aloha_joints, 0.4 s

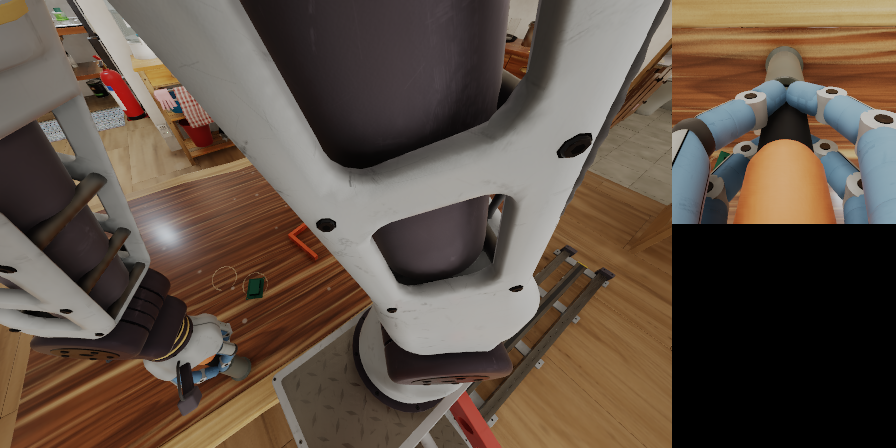R joints -58 17 141 0 22 -31, 462 288 906, 0 0 -100, 2 100 0, 0, tips 19 -5 147, 18 9 146, -18 9 147, -18 -7 146. Torso joints 416. Base. Head -34 50. Camera 273 147 1383, 53 -36 -77, -56 -83 0
[-1.005, 0.294, 2.461, -0.002, 0.383, -0.540, 0.00, 0.019, -0.005, 0.147, 0.018, 0.009, 0.146, -0.018, 0.009, 0.147, -0.018, -0.007, 0.146, 0.416, 0.000, 0.000, 0.000, -0.595, 0.873]

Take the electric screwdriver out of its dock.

[-1.003, 0.123, 2.412, 0.001, 0.602, -0.543, 0.00, 0.018, 0.008, 0.140, 0.018, -0.008, 0.138, -0.018, -0.010, 0.137, -0.018, 0.010, 0.138, 0.417, 0.000, 0.000, 0.000, -0.594, 0.873]
